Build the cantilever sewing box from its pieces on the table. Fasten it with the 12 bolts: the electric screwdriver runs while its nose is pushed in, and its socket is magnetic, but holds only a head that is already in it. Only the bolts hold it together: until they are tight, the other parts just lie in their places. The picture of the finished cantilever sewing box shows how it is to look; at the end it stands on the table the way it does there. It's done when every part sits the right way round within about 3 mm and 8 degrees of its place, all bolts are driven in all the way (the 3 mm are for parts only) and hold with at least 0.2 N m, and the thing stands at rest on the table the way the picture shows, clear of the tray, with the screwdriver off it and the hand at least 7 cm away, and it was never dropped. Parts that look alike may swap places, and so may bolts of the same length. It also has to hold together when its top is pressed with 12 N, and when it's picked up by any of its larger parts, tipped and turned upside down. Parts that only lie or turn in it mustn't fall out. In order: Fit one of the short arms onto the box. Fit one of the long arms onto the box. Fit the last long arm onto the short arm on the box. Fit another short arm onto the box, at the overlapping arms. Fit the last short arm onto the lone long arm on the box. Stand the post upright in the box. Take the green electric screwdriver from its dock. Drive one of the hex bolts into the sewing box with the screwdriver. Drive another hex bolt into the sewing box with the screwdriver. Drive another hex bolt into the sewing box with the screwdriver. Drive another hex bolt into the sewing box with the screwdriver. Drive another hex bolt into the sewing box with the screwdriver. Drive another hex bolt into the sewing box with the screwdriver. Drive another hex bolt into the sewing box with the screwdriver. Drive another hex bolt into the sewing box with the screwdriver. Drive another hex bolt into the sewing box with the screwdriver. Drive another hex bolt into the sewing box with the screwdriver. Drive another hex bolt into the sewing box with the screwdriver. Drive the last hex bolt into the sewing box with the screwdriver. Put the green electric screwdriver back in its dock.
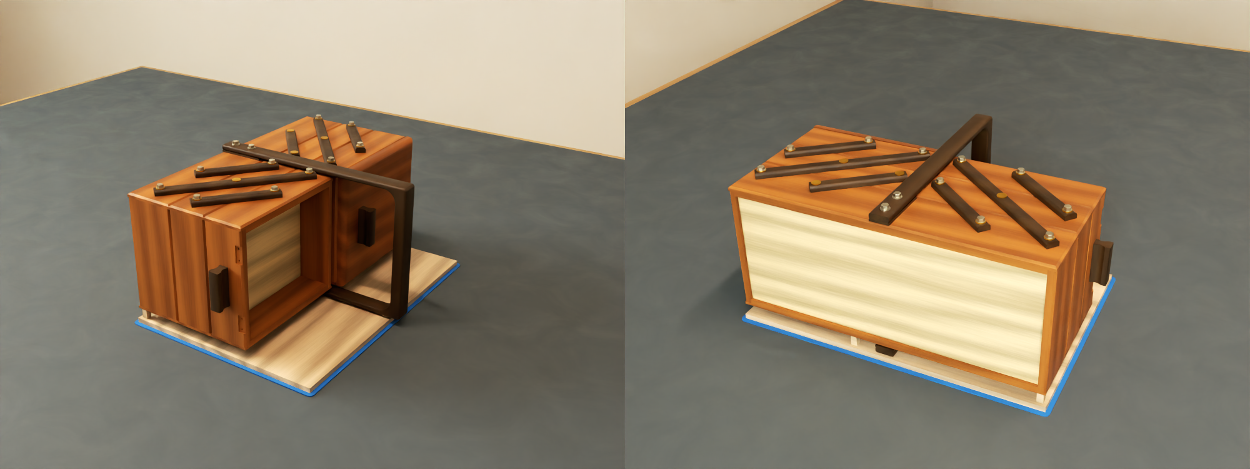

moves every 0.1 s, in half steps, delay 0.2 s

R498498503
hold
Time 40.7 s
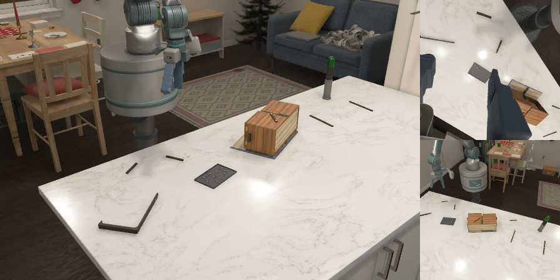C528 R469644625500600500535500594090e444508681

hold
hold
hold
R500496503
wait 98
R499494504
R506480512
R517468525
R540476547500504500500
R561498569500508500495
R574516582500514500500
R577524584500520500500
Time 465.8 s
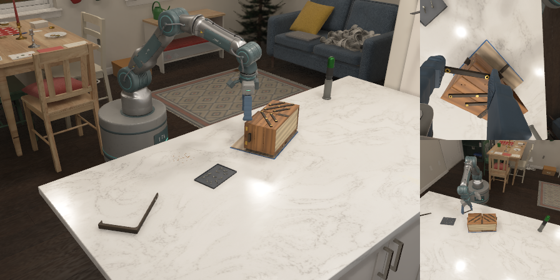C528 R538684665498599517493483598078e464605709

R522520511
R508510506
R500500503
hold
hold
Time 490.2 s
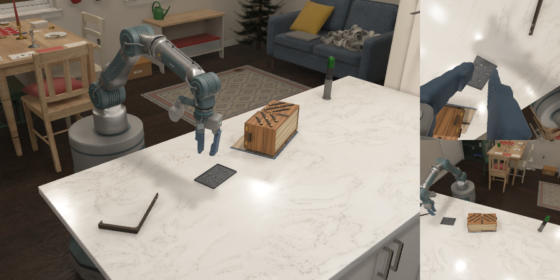C528 R491688585494599510409491541032e431605647

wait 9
R497498500500502500500
R485500489500510500500
R473502475499518502500
R464504468498530503500
R466506468499542504500
R468506469499552504500
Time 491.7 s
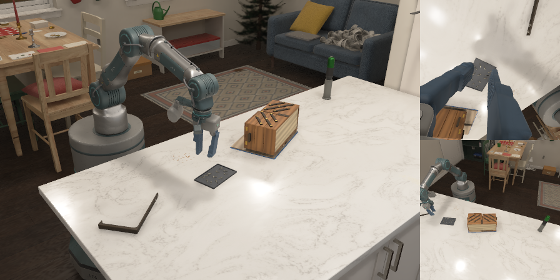C528 R488689581494599510413490549032e430606645

R470506470496556505500
R470504473495560506500
R472504477495560506500
R473504475498560506500
R473504475498560506500
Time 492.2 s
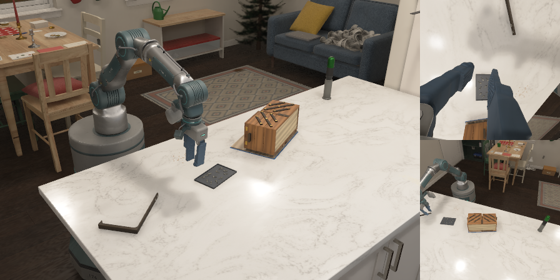C528 R480691574495599511446488584032e427607640

R472504474496562505500
R473504475495562506500
R471504476496560505500
R473506475496560505500
R472504474496560505500
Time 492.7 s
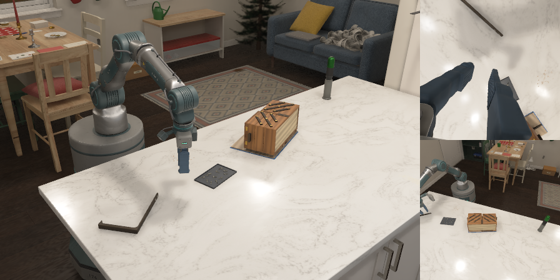C528 R474693567495599511498489599032e424609637

R473504475496560505500
R473504475496560505500
R473504475496562505500
R475502474498560506500
R473502475498560506500
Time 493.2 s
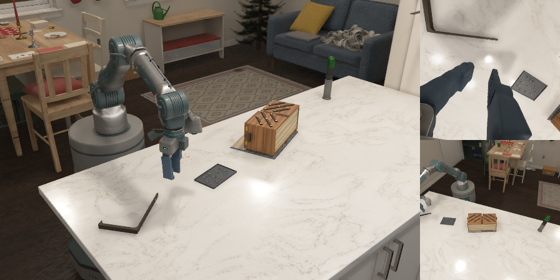C528 R467695560496599510549493587032e422611633

R473504475496560505500
R475504477496562505500
R473504475496560505500
R472506477496560505500
R472506477496560505500
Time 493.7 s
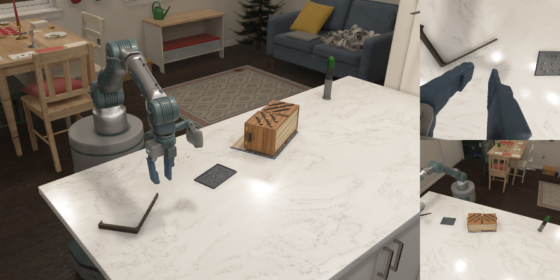C528 R461697553497599510587498549032e419614629

R472506477496562505500
R473506475496562505500
R475506477496560505500
R475506477496560505500
R473506475495560504500
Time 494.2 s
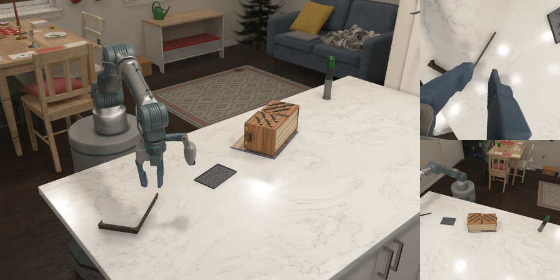C528 R455699546498600509600502497032e416617625

R475506474496560502500
R475506474496560502500
R475508474498562503500
R473508475498562503500
R473508475498560503500
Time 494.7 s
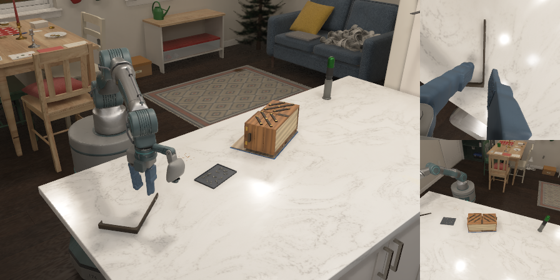C528 R448701539499600507584505446032e413620621

R473506475495560504500
R475508477498560503500
R475508477496560502500
R472508474496562502500
R473508475496562502500
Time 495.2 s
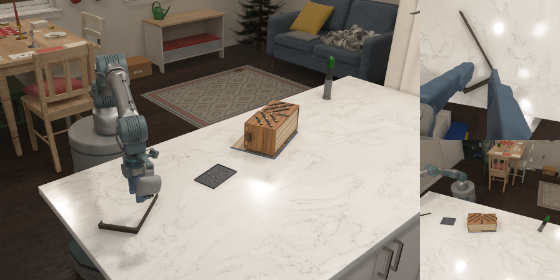C528 R442704532500600506544505410032e411624617

R473512473499558502500
R471516472499554502500
R469520472497546500500
R472522474497538500500
R477532481497524500500
